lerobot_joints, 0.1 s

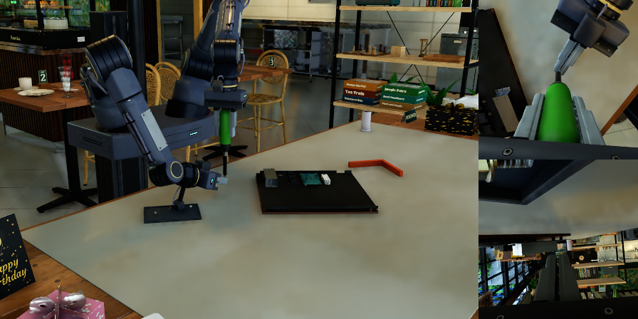R joints 24 66 4 96 53 56 22, 440 -75 47, -1 94 -35, -100 -1 0, 2. L joints -33 49 5 88 -23 58 -14, 440 -61 189, -1 -1 -100, -91 -42 1, 31. Torso joints 530. Base. Camera 1395 -1073 546, -63 71 -30, 75 67 1
{"right_j1.pos": 23.6, "right_j2.pos": 65.5, "right_j3.pos": 3.7, "right_j4.pos": 96.2, "right_j5.pos": 53.4, "right_j6.pos": 55.8, "right_j7.pos": 22.2, "right_grip.pos": 1, "left_j1.pos": -33.1, "left_j2.pos": 48.8, "left_j3.pos": 4.8, "left_j4.pos": 87.8, "left_j5.pos": -23.3, "left_j6.pos": 58.0, "left_j7.pos": -14.1, "left_grip.pos": 28, "t1.pos": 530.5, "forward.pos": 0.0, "left.pos": 0.0, "turn_left.pos": 0.0}

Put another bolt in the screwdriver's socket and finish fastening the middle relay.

{"right_j1.pos": 23.7, "right_j2.pos": 65.6, "right_j3.pos": 3.7, "right_j4.pos": 96.2, "right_j5.pos": 53.4, "right_j6.pos": 55.8, "right_j7.pos": 22.2, "right_grip.pos": 0, "left_j1.pos": -33.0, "left_j2.pos": 49.0, "left_j3.pos": 4.8, "left_j4.pos": 87.8, "left_j5.pos": -23.3, "left_j6.pos": 57.7, "left_j7.pos": -14.1, "left_grip.pos": 0, "t1.pos": 530.5, "forward.pos": -0.1, "left.pos": -0.1, "turn_left.pos": 0.0}
